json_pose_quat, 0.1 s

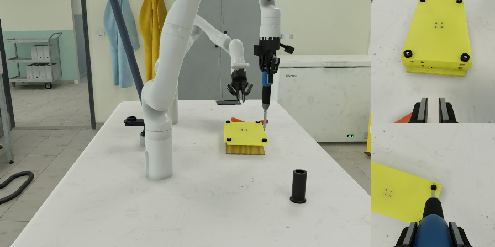R 458 -142 1069, 0 1 -100, 24 -97 -1, 37. L 416 263 903, 0 -71 -70, -100 0 0, 13. Camera 166 -1569 1303, -1 96 -28, 100 1 -1
{"right": {"position": [0.458, -0.142, 1.069], "rotation": [0.004, -0.993, -0.122, 0.002], "gripper": 0.037}, "left": {"position": [0.416, 0.263, 0.903], "rotation": [0.272, 0.654, -0.652, 0.272], "gripper": 0.013}}

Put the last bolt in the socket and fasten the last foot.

{"right": {"position": [0.458, -0.142, 1.065], "gripper": 0.000}}
